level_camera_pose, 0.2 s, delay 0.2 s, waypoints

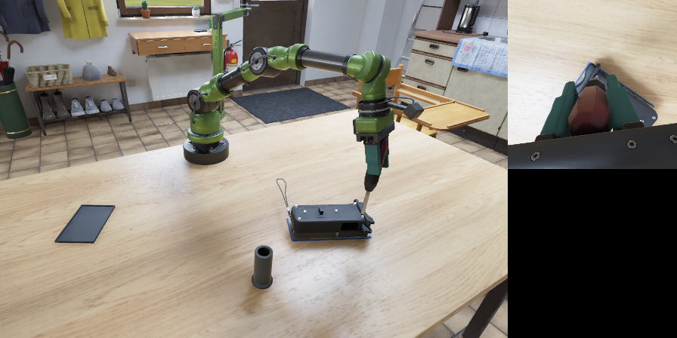R 298 366 636, 22 96 -19, -66 0 -75, 34. Camera 584, 2 52 86, 100 -3 0
R574591409522596481434500425034

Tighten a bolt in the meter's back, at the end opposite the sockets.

R575591409522596481434500425000
